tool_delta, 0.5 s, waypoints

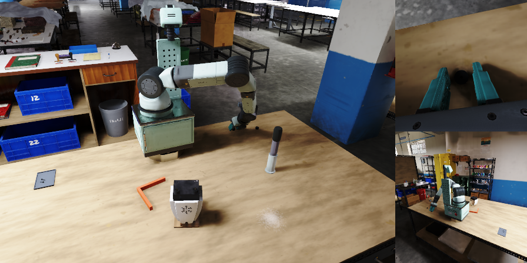R 224 777 1344, -24 77 60, 93 0 38, 36. Camera 797, 1 52 86, 100 -1 0

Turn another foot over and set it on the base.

R500500500500500500493
